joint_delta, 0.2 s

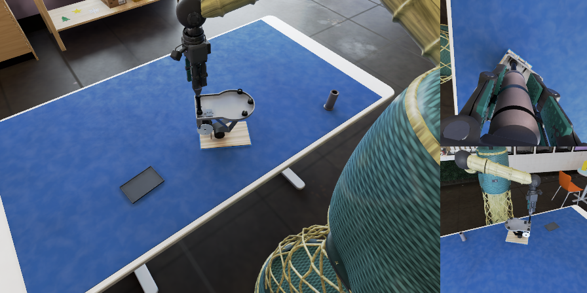R joints 113 -2 70 83 -64 -74 -13, 691 275 356, -1 1 -100, 100 0 -1, 34. Torso joints 732. Base. Camera -41 544 981, 55 -27 -79, -44 -90 0

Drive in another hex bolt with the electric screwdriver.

R501500501501500500500466 B500500500
